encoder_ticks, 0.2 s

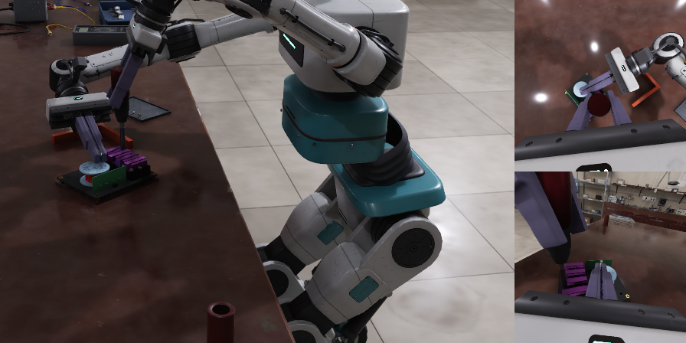R joints 72 8 -72 37 -42 76 -91, 555 91 63, -25 91 -35, 96 26 0, 2. L joints 125 16 -110 98 -83 73 -100, 517 33 164, 43 0 -90, 1 -100 0, 37. Torso joints 216. Base. Camera 589 1675 758, -20 -88 -42, -98 21 4
2865,2137,1226,2468,1569,2918,1012,2,3465,2232,802,3164,1103,2874,908,37,216,0,0,2048

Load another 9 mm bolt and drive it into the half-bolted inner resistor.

2860,2135,1226,2465,1567,2916,1006,0,3463,2234,800,3168,1099,2869,912,26,216,0,0,2048
